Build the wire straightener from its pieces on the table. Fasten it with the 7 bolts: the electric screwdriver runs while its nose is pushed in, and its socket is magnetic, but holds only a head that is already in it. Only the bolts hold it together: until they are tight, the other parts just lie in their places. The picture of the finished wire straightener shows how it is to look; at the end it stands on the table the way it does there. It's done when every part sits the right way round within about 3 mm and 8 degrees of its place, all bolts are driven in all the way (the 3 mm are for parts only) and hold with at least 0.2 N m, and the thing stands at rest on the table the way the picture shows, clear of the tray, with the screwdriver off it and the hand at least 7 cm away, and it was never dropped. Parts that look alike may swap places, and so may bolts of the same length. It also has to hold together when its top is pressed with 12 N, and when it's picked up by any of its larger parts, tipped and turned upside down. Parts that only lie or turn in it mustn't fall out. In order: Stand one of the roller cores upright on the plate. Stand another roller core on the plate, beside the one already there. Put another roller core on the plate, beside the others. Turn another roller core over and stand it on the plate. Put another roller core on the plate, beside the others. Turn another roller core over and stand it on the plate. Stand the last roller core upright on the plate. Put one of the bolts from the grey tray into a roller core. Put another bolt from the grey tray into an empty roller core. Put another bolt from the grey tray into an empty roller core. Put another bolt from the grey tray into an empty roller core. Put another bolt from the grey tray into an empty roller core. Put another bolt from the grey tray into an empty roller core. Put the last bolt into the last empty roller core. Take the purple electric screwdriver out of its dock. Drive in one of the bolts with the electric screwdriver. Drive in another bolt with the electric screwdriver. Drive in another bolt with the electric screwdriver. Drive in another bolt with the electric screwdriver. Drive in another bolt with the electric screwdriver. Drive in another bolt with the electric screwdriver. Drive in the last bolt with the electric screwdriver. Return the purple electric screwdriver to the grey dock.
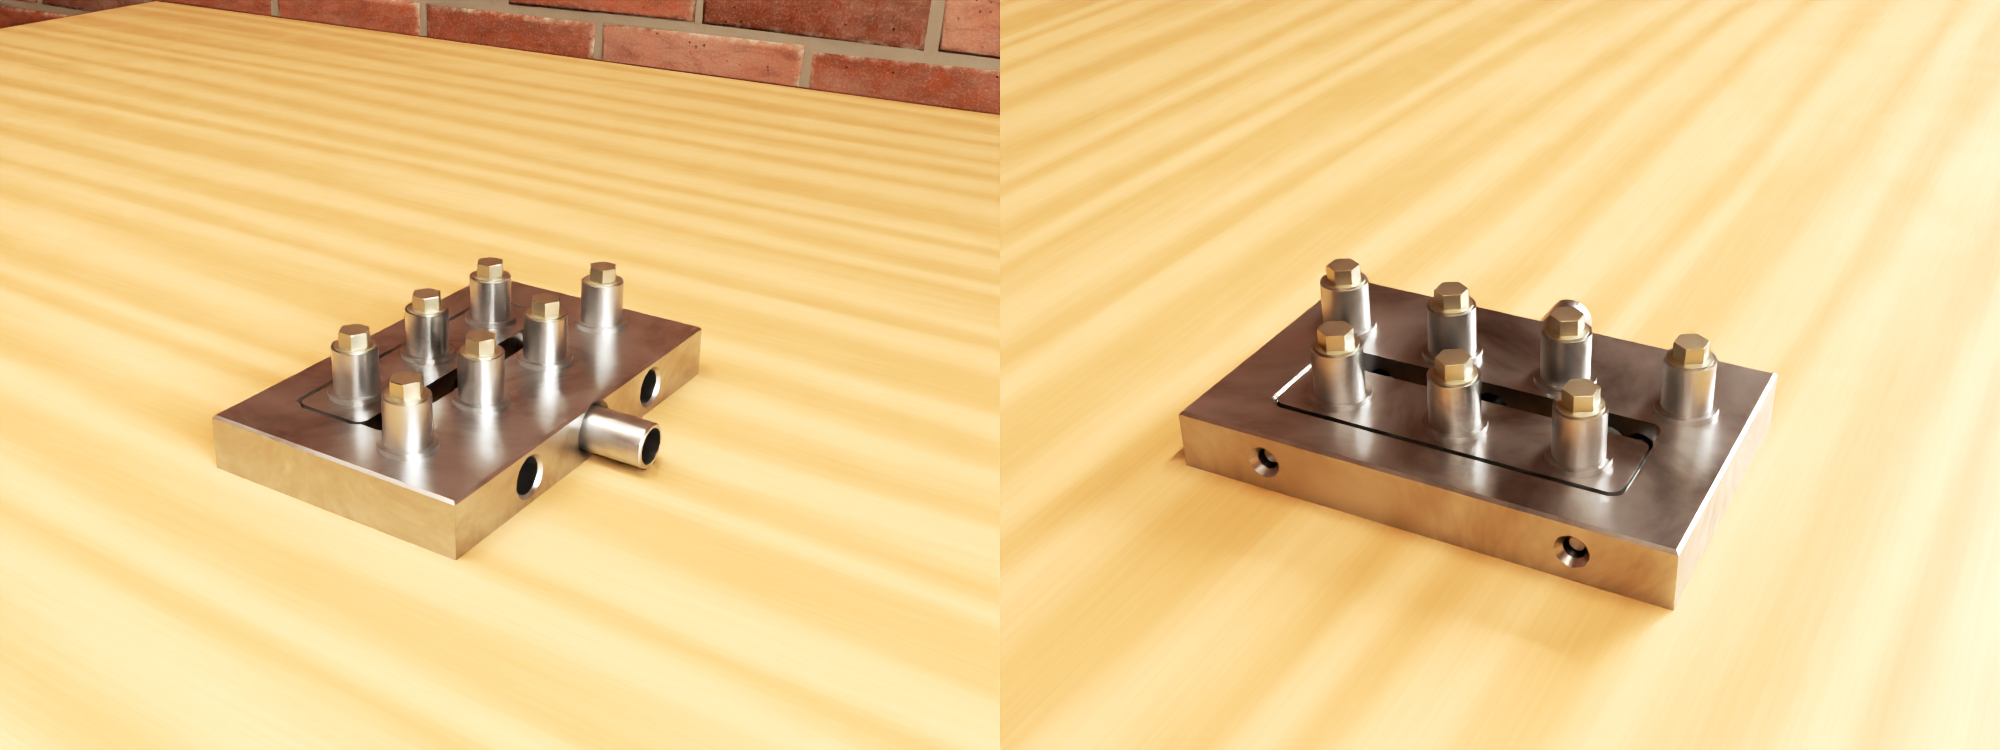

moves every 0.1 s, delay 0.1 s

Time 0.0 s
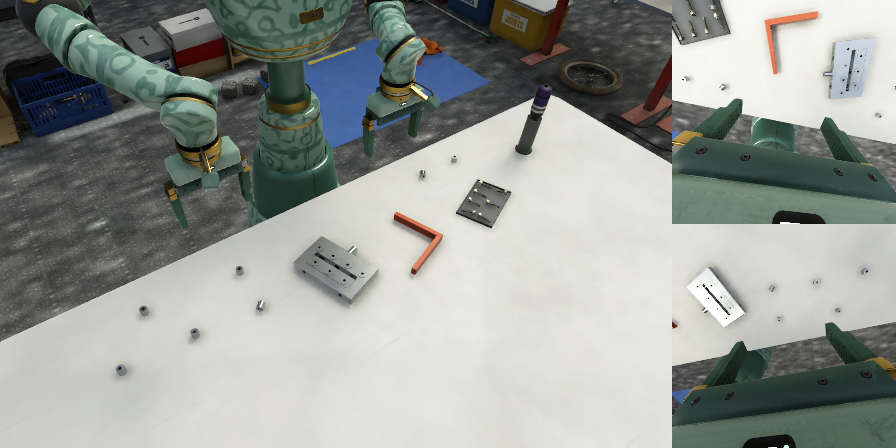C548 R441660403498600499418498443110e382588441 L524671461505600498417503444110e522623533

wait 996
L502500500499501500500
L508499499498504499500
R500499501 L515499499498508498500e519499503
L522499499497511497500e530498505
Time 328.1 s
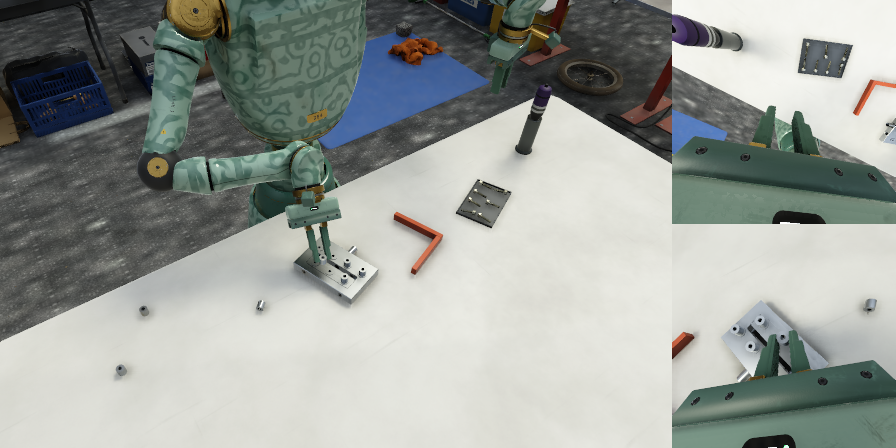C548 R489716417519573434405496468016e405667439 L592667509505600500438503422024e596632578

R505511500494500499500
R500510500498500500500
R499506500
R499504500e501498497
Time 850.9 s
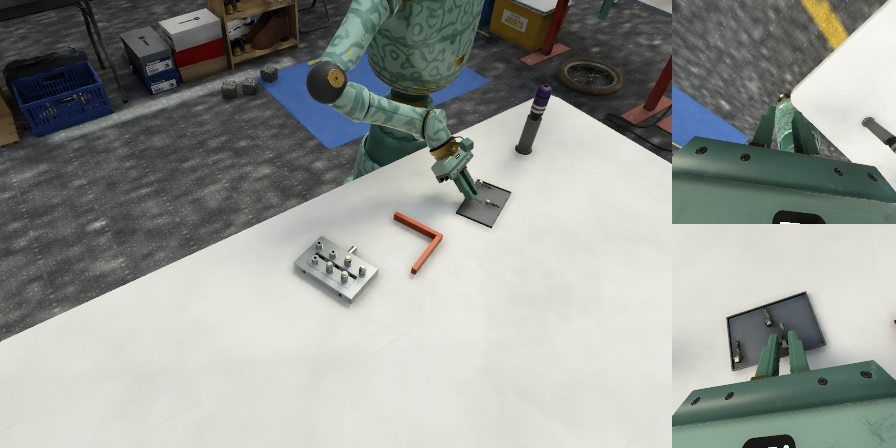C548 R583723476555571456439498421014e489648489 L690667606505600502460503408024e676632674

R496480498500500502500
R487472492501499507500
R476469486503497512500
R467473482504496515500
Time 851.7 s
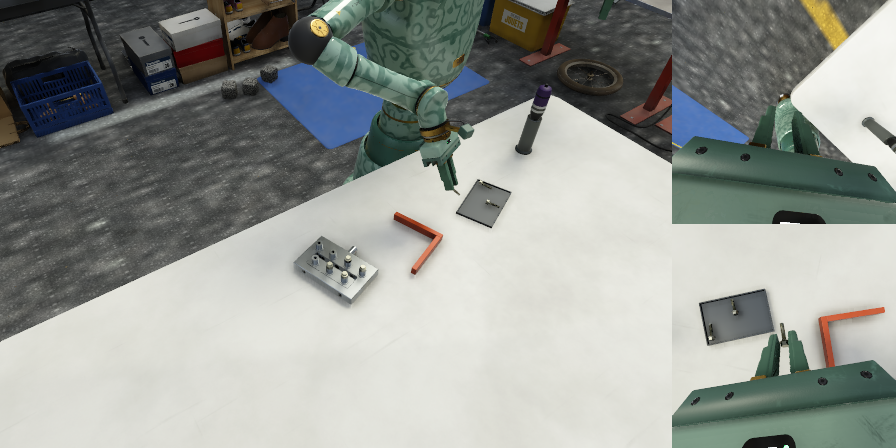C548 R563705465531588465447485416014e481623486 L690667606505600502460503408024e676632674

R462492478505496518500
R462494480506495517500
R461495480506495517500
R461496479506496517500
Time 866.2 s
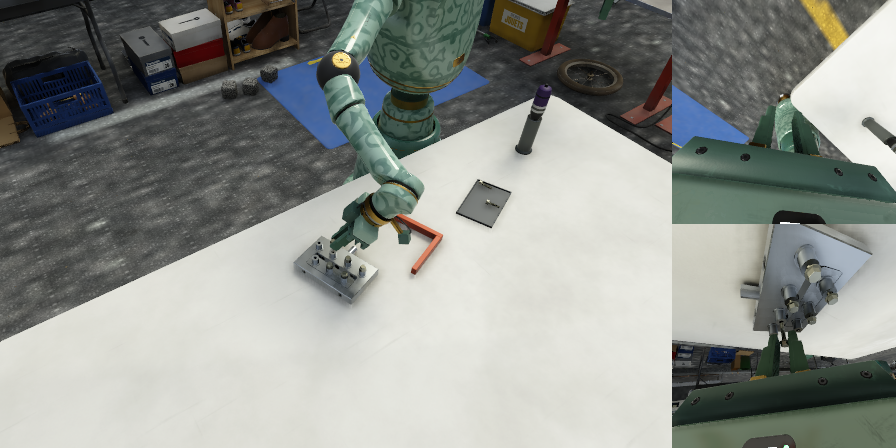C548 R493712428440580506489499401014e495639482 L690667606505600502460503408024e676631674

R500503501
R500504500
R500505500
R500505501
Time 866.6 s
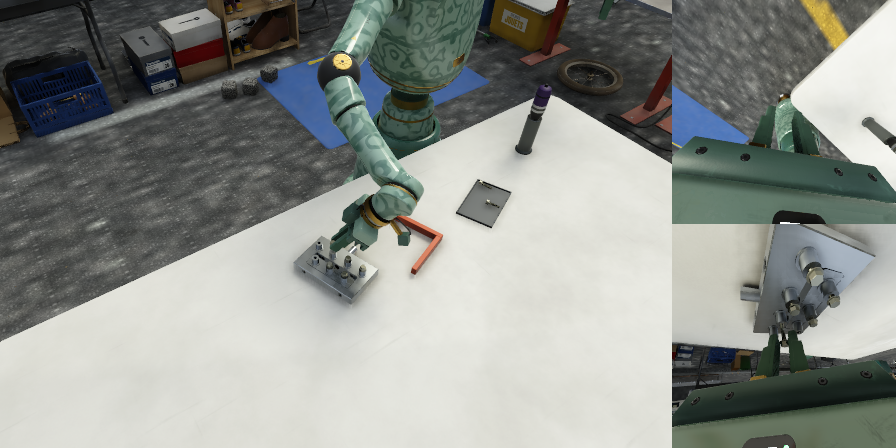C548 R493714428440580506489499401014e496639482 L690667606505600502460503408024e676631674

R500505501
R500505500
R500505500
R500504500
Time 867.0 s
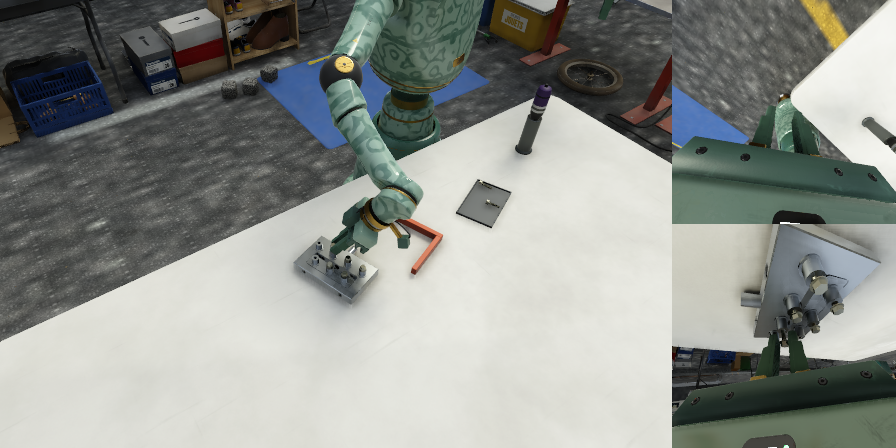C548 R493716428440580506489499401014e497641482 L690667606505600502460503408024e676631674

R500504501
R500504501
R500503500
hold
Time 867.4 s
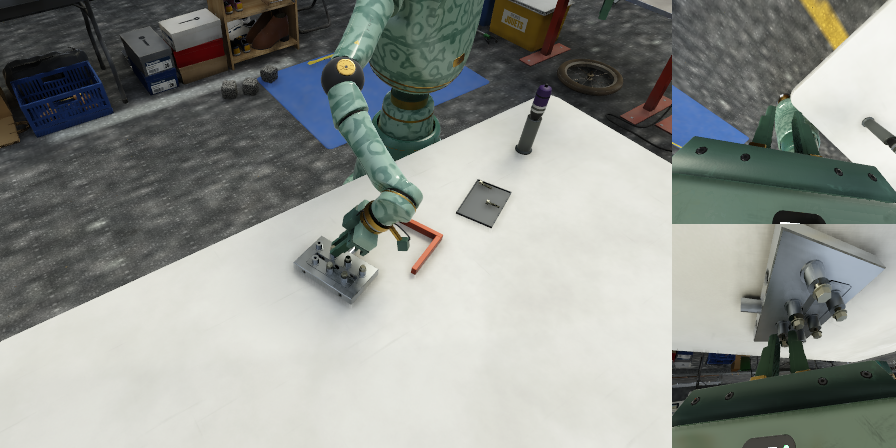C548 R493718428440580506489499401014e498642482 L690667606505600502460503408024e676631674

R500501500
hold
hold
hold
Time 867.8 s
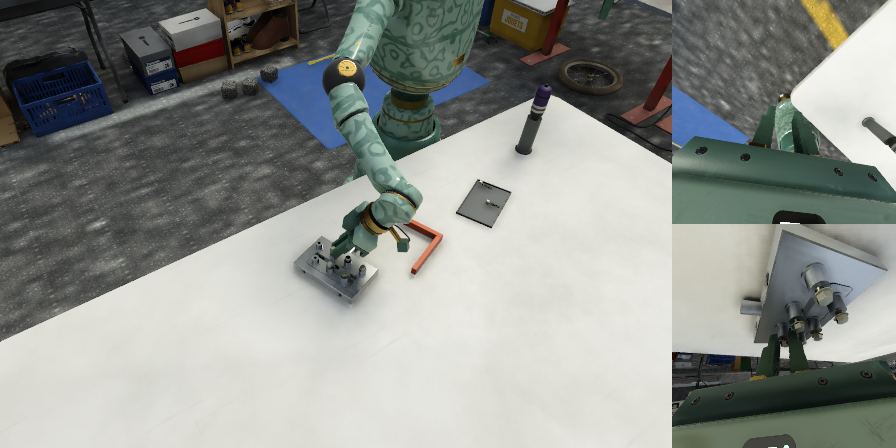C548 R493719428440580506489499401014e498643482 L690667606505600502460503409024e676631674

hold
hold
hold
Re497508504
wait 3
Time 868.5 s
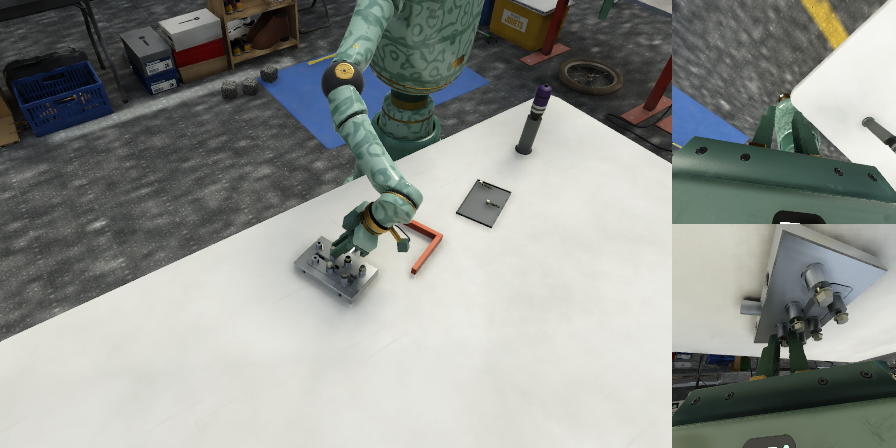C548 R493719428440580506489499401014e498645483 L690667606505600502460503408024e677632674

hold
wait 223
R500500500500500500514
R500500500500500500511
hold
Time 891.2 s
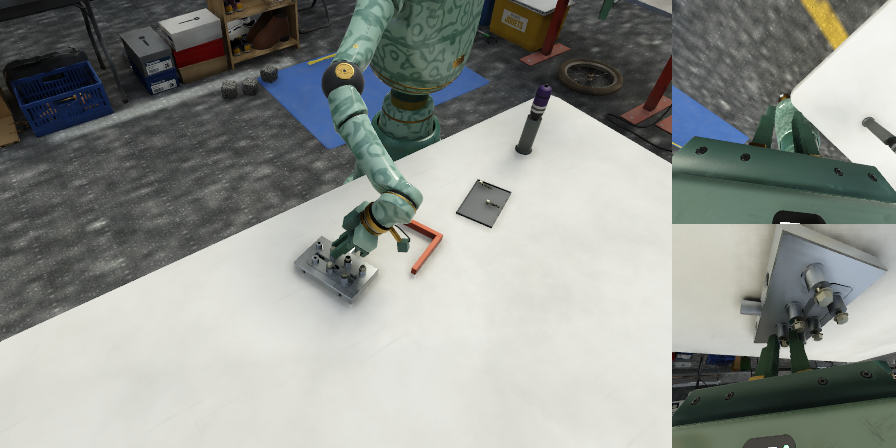C548 R493719428440580506489499401028e498645483 L690667606505600502460503408024e676632674

hold
R499495501
R499487501
R505480504499500498500
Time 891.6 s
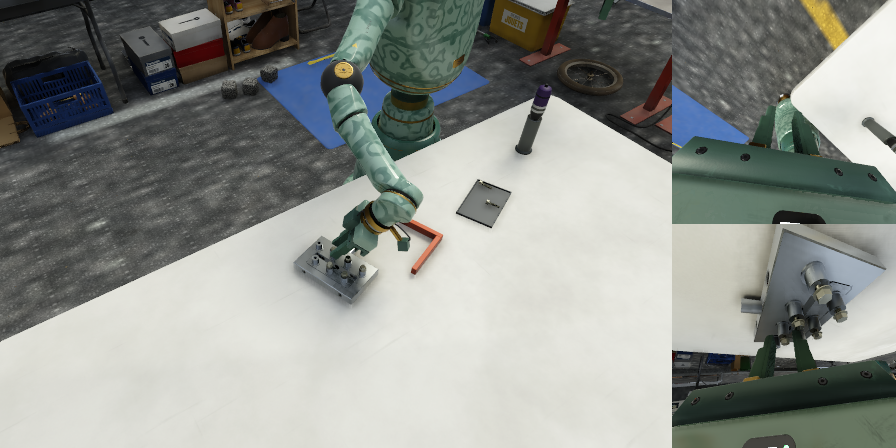C548 R493717428440580506489499401025e497644483 L690667606505600502460503408024e676632674

R517476512497501494500
R528477519495502490500
R536482525493503486500
R541488528493504484500
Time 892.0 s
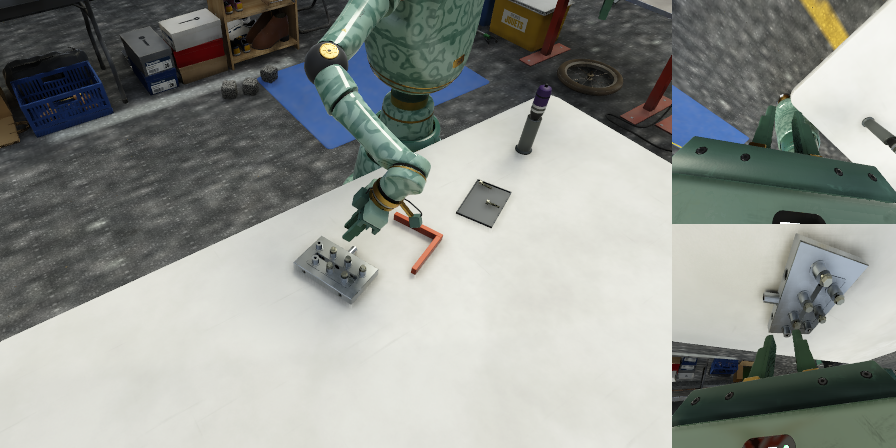C548 R502708434449586501487494401025e489635484 L690667606505600502460503408024e677632673

R544492529494504484500
R545495528494504484500
R545496528494504483500
R544498529494504483500
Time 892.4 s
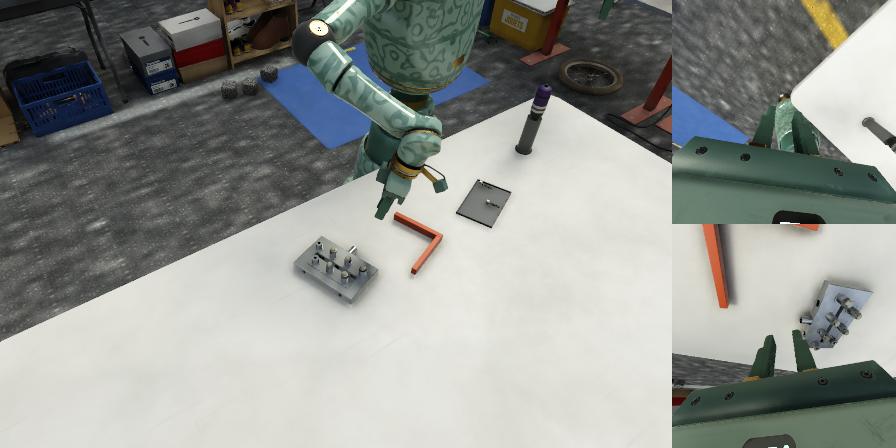C548 R521705446470595493480486403025e483624485 L690667606505600502460503408024e677632674

R545499530494504483500
R545500530495504482500
R545501530495504482500
R545502529495504483500
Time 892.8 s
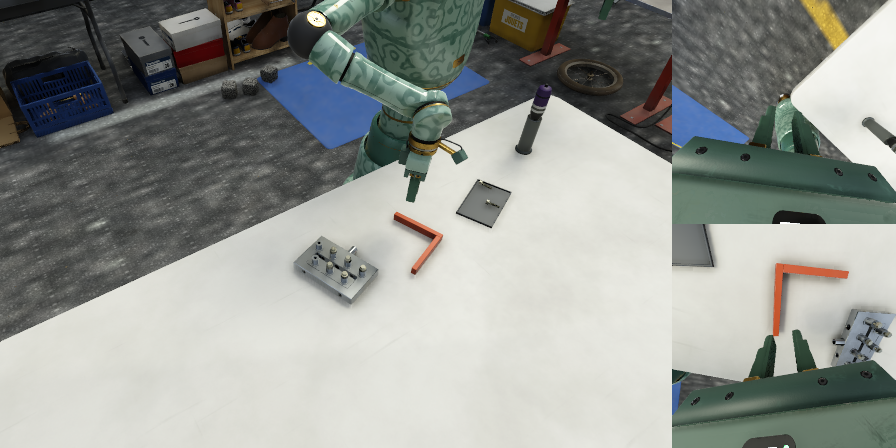C548 R541705459494599485470484406025e481620486 L690667606505600502460503408024e677632673

R546503529495504482500
R545504529495504482500
R544505530496504482500
R545506530496504482500
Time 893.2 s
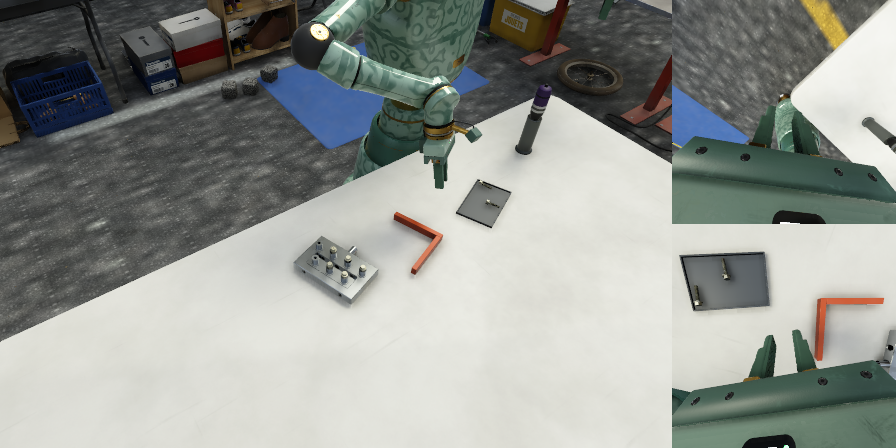C548 R561706471518596476460485409025e482626486 L690667606505600502460503409024e677632673

R545508529496503482500
R544511529496503483500
R543514529496503483500
R539517526497503484500e515545515
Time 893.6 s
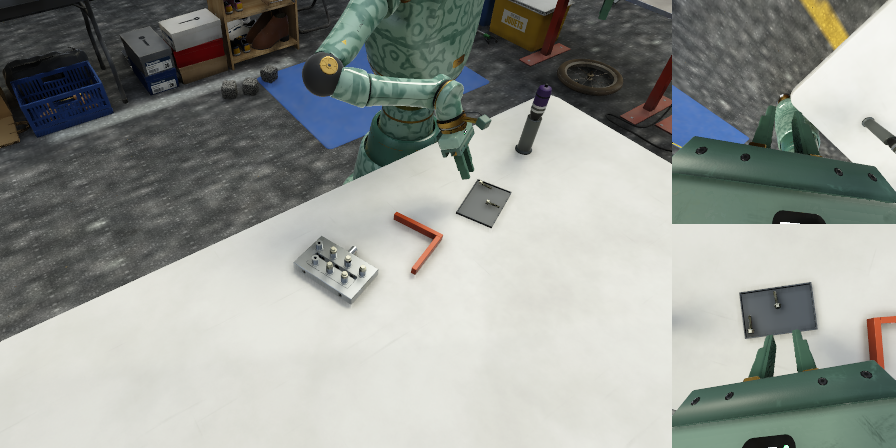C548 R581711484540587470453491412025e487642487 L690667606505600502460503408024e677632674

R533522522498502486500
R523523515498501490500
R510521507499501495500
R502514502
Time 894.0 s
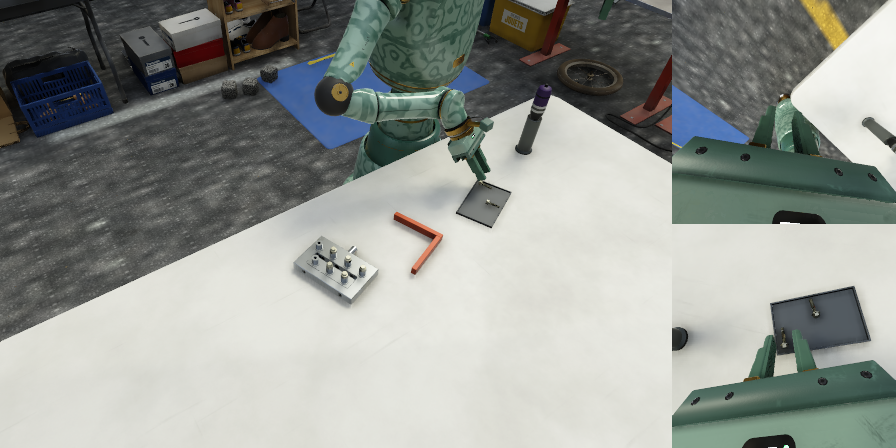C548 R593720492553577466449497414025e493660494 L690667606505600502460503409024e676632674

R500507501
hold
R500500500
hold
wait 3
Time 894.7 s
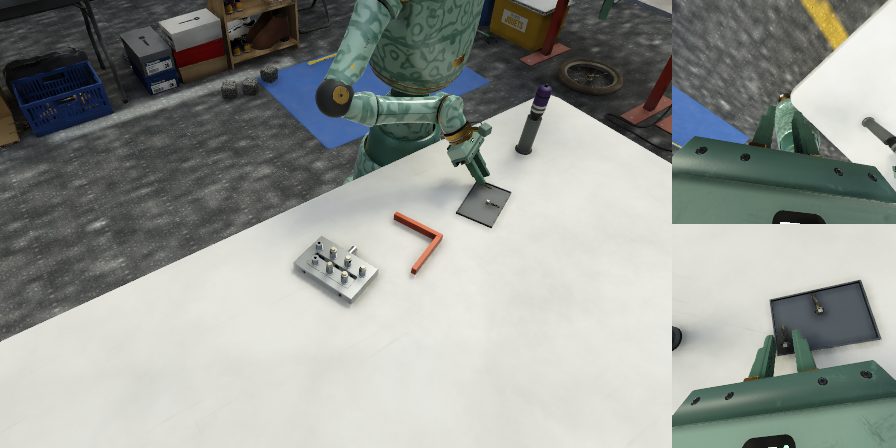C548 R593723492554577466449497414025e494662496 L690667606505600502460503408024e676632674

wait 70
R500502500
R501505500499502500500
R501507501
R500508501500501500500
hold
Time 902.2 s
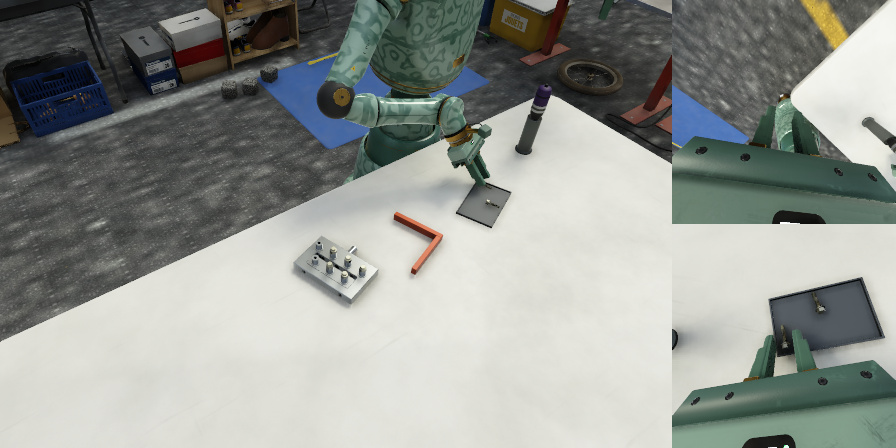C548 R594725492553577464447497415025e494664498 L690667606505600502460503408024e676632674

R500502500
R500500500500500500476
hold
hold
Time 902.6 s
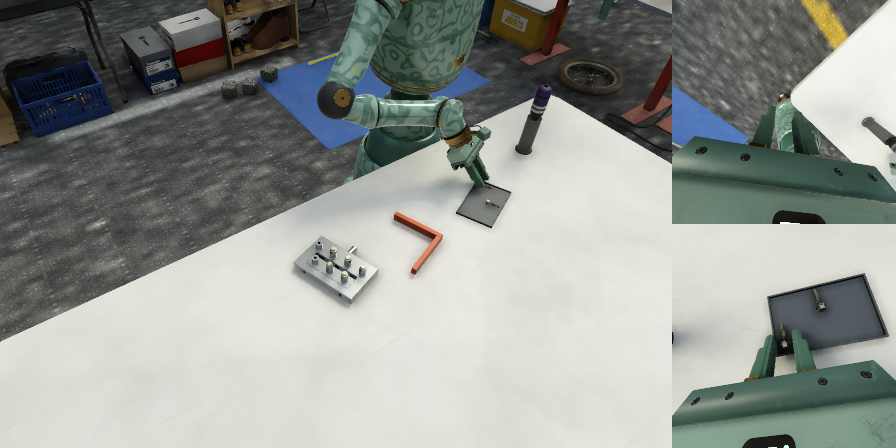C548 R594726492553577464447497415014e494665498 L690667606505600502460503408024e676632674

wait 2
R500498500
R500494501
R500492500
R500492500
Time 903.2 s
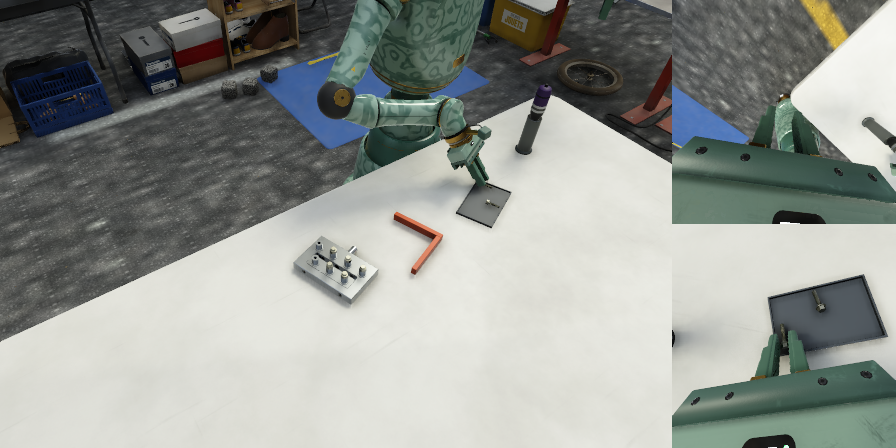C548 R594725492553577464447497415014e494665498 L690667606505600502460503408024e676632674

R500494500
hold
hold
hold
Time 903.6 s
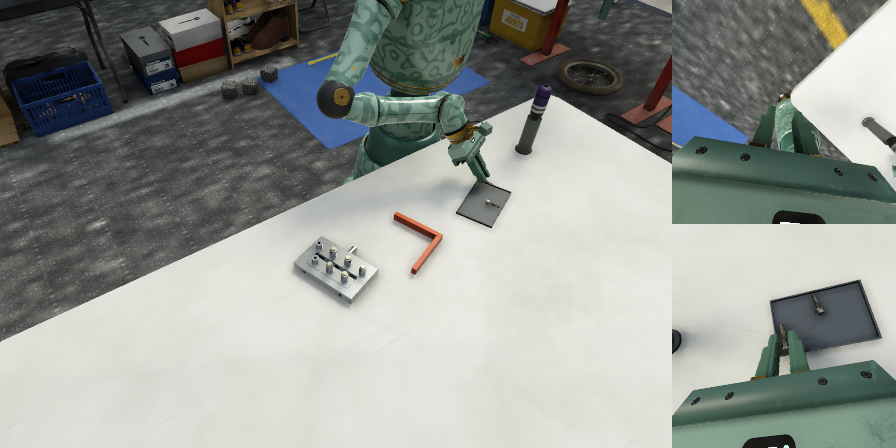C548 R594723492553577464447497415014e494664497 L690667606505600502460503408024e676632674

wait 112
R499495499
R498485498499499501500
R494476492498498504500
R486472480497497508500
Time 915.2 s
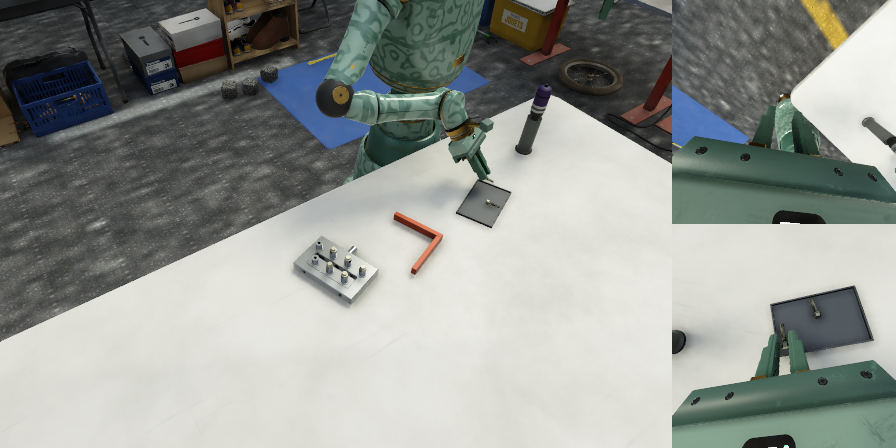C548 R593718491552577464448495415014e494662496 L690667606505600502460503408024e676632674

R479473470497495512500
R474478464496494515500
R471482462496493516500
R469486462496493517500
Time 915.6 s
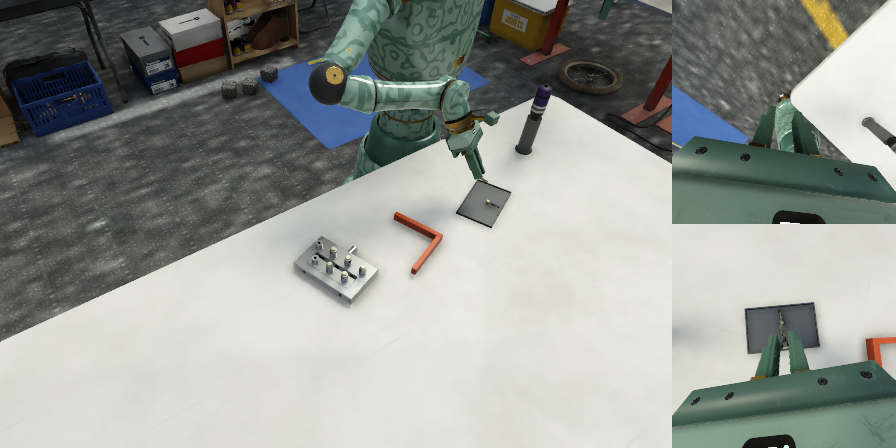C548 R583708478540584463457481412014e490648488 L690667606505600502460503408024e676632674

R468489464497493517500
R466491465497493517500
R465492467498493516500
R465493468498493516500
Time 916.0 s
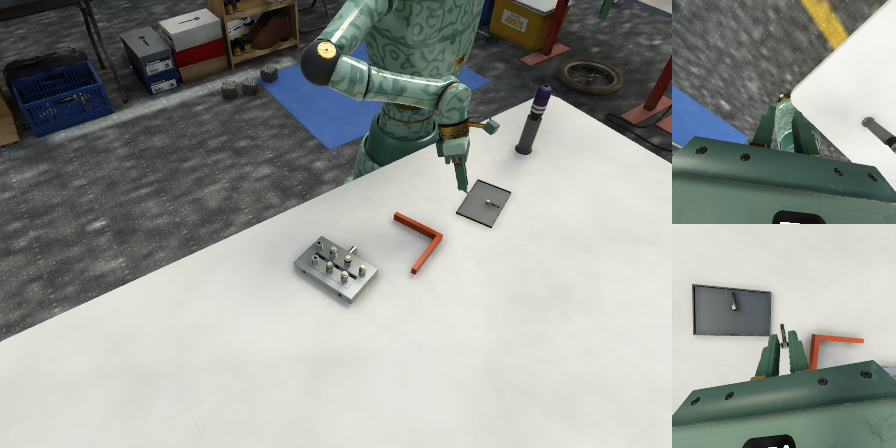C548 R569703462522590463474468409014e487634485 L690667606505600502460503408024e676632674

R464494470498493516500
R463495472499492517500
R462497473500492517500
R461498474500493516500
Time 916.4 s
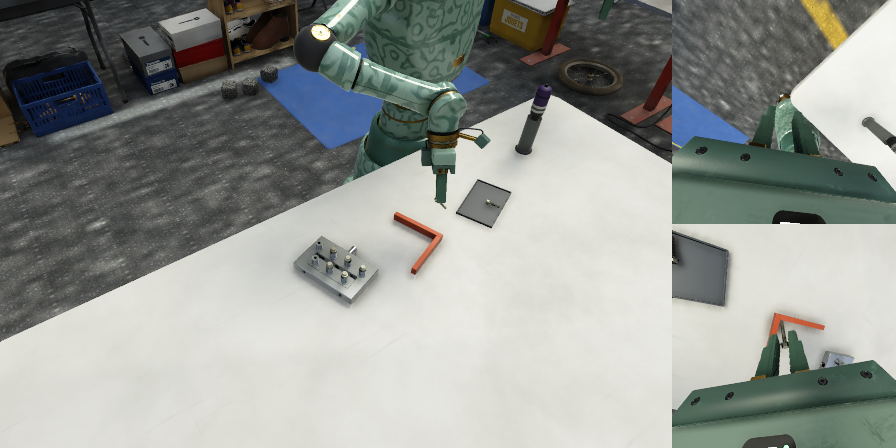C548 R552701449504593463494463407014e484626485 L690667606505600502460503408024e676632674

R461498476500492516500
R459499478500492517500
R459500479501493517500
R458500480502493516500
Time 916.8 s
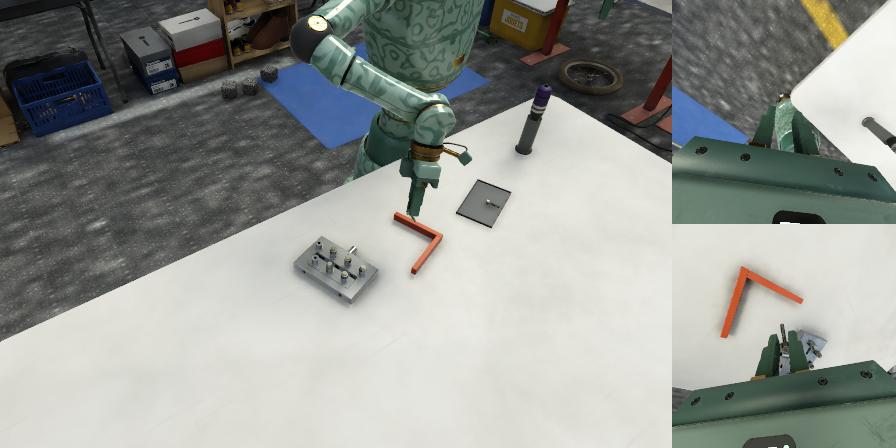C548 R534701439485592463514465407014e482622486 L690667606505600502460503408024e676632674

R456500482502492516500
R455501484502492516500
R454502485503493517500
R454504487504493516500
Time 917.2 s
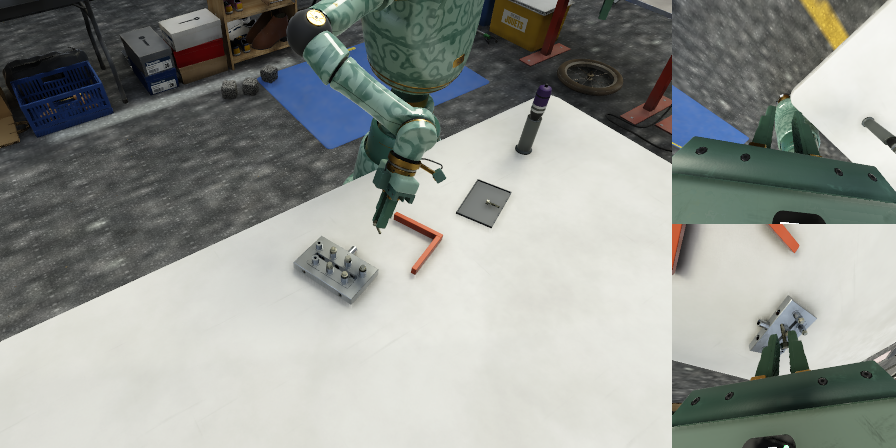C548 R514701431467587464533474409014e481619486 L690667606505600502460503408024e676632674

R453506488504493516500
R452507489504494516500
R455510492504494515500
R460515494504495514500
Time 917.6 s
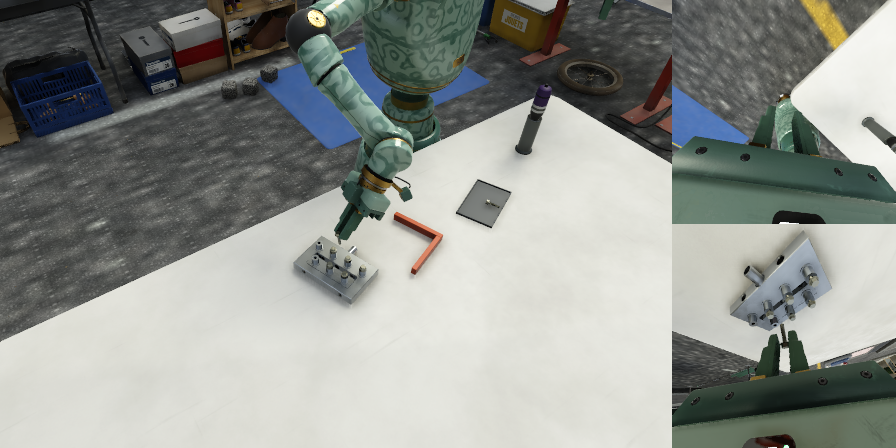C548 R493704426450580466546491412014e480619487 L690667606505600502460503408024e676632674

R471517496503496510500
R486514498
R497510500
R500506500
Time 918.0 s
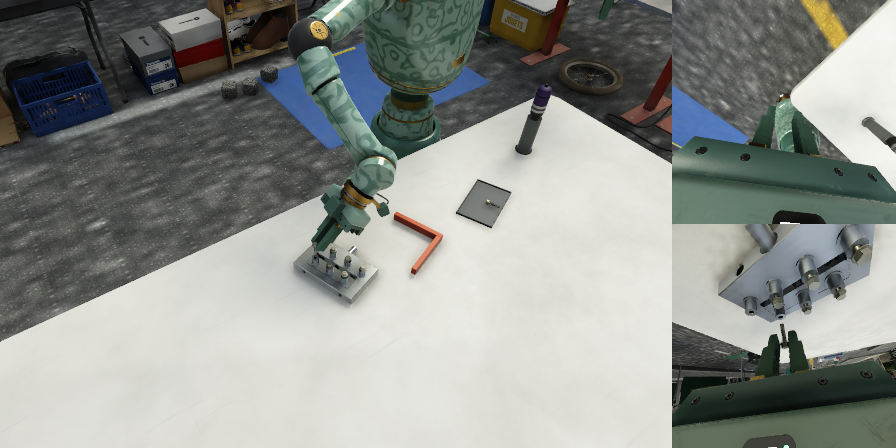C548 R483710424443575466551500414014e481624487 L690667606505600502460503408024e676632674

R500504500500500500500
hold
R501501500
hold
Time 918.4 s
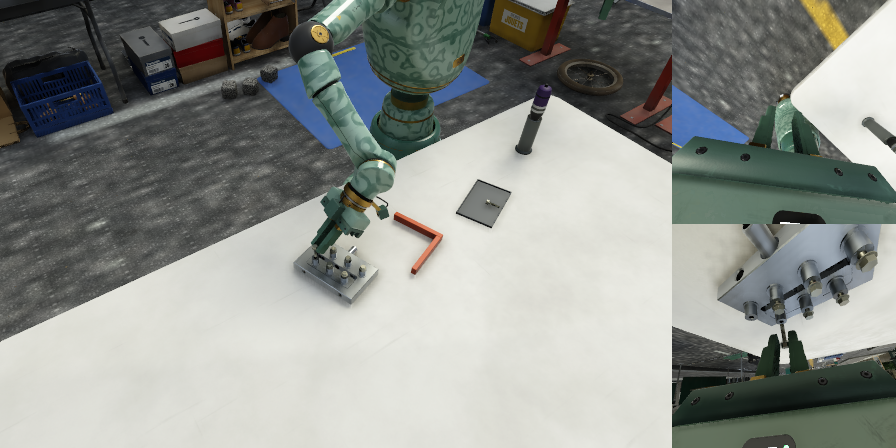C548 R483712424443575466551500414014e481625487 L690667606505600502460503408024e676632674

hold
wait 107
R499500501
R498501501
R498501500
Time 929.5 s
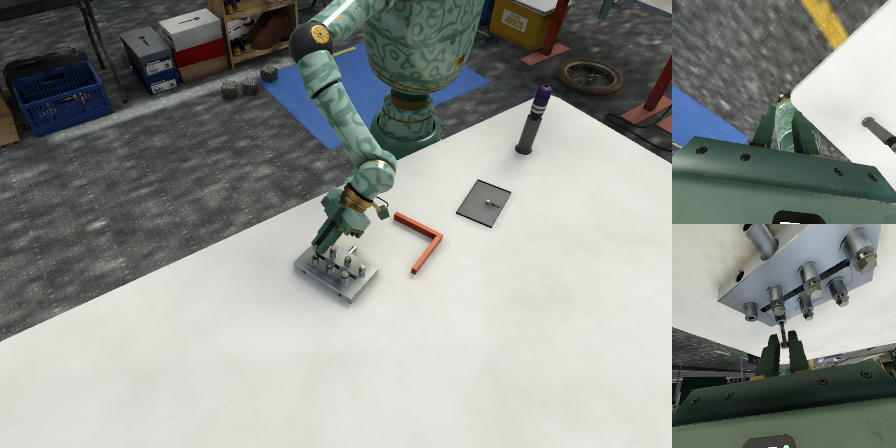C548 R483712424443575466551500414014e481626487 L690667606505600502460503408024e676632674

R499501500
hold
R500501500
R500502500
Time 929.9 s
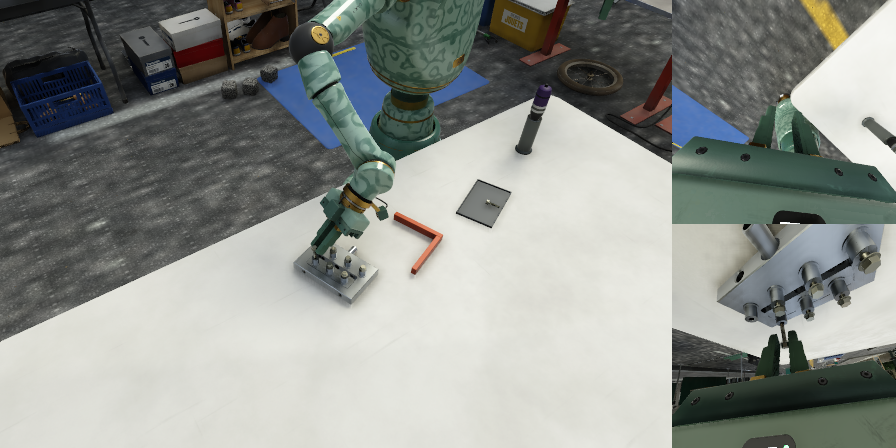C548 R482713424443575466551500414014e481626487 L690667606505600502460503408024e676632674

R500503500
R500503500
R499504500
R499505500
